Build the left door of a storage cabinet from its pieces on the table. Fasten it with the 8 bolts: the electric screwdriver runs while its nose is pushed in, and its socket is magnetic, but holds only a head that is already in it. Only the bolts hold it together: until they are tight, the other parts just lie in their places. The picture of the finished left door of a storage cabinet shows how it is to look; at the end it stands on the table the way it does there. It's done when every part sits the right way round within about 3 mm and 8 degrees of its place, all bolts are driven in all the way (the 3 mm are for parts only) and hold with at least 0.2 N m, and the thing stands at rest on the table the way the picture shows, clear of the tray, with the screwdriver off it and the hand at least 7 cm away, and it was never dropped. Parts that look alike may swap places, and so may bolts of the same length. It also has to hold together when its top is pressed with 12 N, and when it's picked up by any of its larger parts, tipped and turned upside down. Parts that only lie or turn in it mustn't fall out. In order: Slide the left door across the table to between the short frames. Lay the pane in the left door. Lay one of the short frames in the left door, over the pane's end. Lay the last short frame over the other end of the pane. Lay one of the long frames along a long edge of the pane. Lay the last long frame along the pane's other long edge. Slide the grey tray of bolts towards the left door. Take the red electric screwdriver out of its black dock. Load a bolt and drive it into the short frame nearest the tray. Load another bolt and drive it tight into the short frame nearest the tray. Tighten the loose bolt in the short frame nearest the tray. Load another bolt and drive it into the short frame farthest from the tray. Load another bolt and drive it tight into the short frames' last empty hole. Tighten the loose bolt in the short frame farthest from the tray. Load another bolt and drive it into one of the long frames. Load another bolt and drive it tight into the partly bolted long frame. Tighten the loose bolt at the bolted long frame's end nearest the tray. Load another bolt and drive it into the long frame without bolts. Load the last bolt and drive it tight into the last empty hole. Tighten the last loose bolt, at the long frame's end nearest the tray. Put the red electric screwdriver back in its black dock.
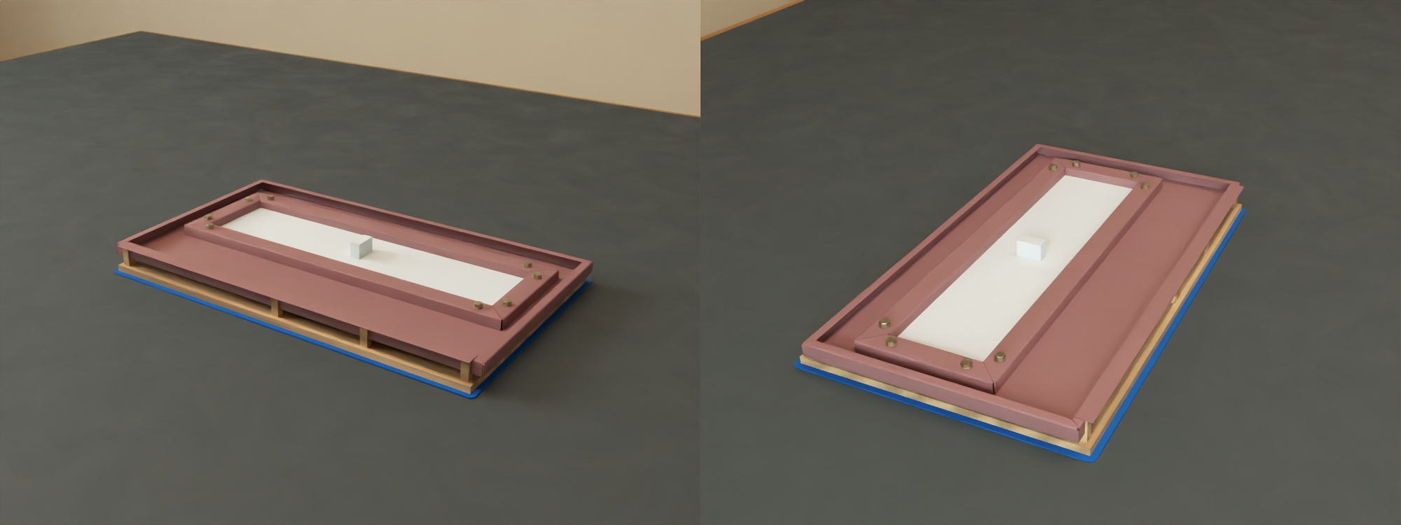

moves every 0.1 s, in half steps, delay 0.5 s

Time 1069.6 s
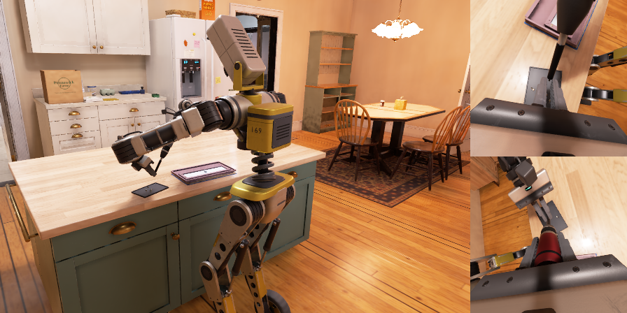C517 R416601630464582456439514578035e503565680 L403632614539579547577500436015e405574521

R505492503
R514488512502496500500 L500500498498500501500
R526484527508490502500 L500502494492500506500
R542486544514482503500 L497508487484498513500
R558492556522472504500 L493514480474498520500
R568496565526464505500 L491518471466498526500
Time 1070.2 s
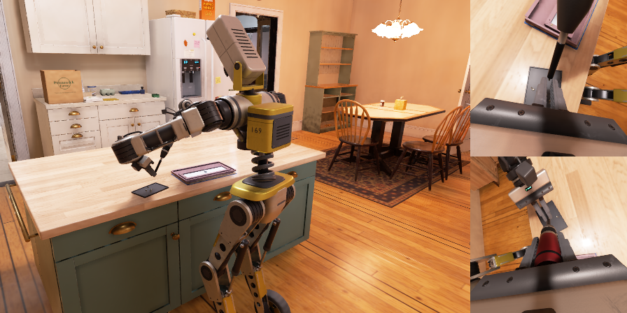C517 R417600631464582456439514578035e503565680 L403632614539579547577500436008e405574521

R575500571528460503500 L491520465459498531500
R581502572529458501500 L489518464459496533500
R581504570529456501500 L490514468463496530500
R579504572527456499500 L492510475471498524500
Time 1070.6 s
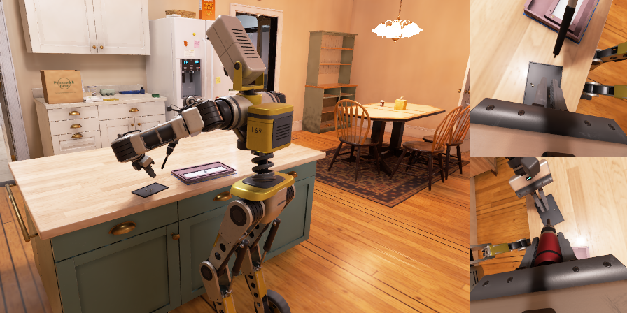C517 R424598638467585459431507572035e508563683 L402633612533586540578500437008e405573521

R580506574528456497500 L496508484480500515500
R582504575526454496500 L498504491489500510500
R582500575524454494500
R581500572522454493500 L500500498
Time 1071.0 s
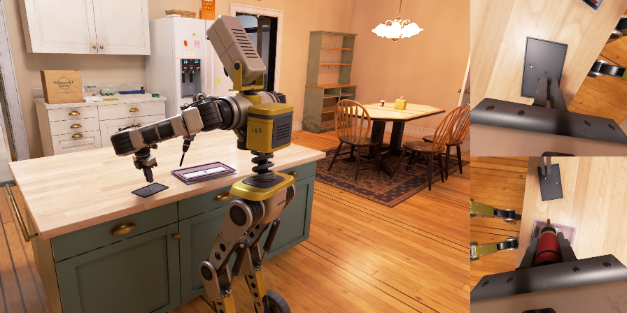C517 R441598653476592470412492547035e520559690 L400637604510599513579500439008e403569526

R581502570521454491500e561480503
R575502569519456490500
R567500563517462490500
R553502551513470491500
